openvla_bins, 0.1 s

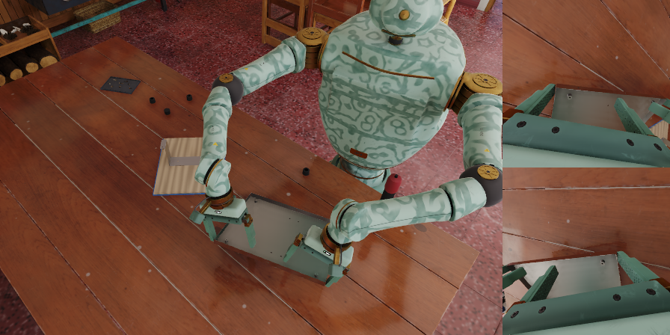R -51 189 981, 19 86 48, -89 -5 46, 110. L 143 254 925, -35 68 64, -86 -50 6, 110. Base. Camera 972, -1 -67 -74

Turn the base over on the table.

127 118 114 124 127 129 255 127 118 113 126 127 129 255 128 128 128
